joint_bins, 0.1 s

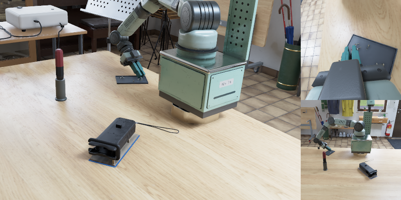R joints 111 82 29 72 -32 88 -166, -48 -418 782, -5 78 -63, 100 7 0, 11. Camera 1019 914 1405, -59 -70 -40, -78 63 6

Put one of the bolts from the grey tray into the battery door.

128 128 128 128 128 128 128 0
